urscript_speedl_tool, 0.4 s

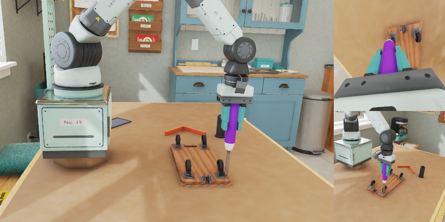R 203 268 856, -1 100 -1, -99 -1 -11, 32. Camera 453, 1 26 97, 100 -4 0

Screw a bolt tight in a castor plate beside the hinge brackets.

speedl(in_tool([-0.005, -0.002, -0.041, 0.00, 0.00, 0.00]), a=5)
rq_move(254)
